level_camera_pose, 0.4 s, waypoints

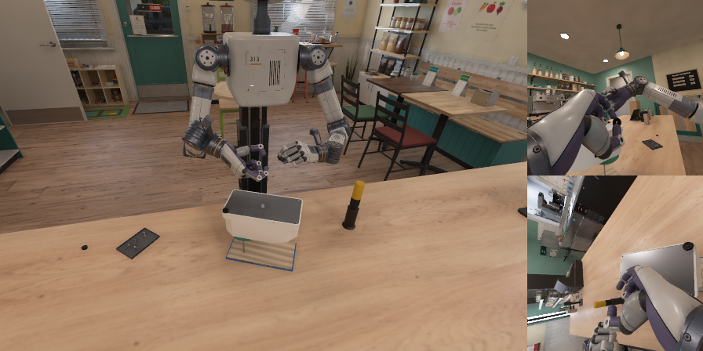R 23 381 662, 97 4 24, 17 58 -80, 19, tips 17 23 106, 17 71 108, 6 44 74, -10 40 66, -22 39 59. L 60 441 782, -90 40 -17, 24 78 57, 4, tips 18 -32 107, 19 -59 108, 7 -44 66, -10 -41 59, -21 -41 53. Base. Camera 687, 1 55 84, 100 -2 0
R506595415597504524517558420019t500500500i500500500m500500500r500500500l500500500 L515610446410540483524578557004t500500500i500500500m500500500r500500500l500500500 B500500500

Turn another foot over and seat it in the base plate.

L511600425403510477496583556001t500498499i501503498
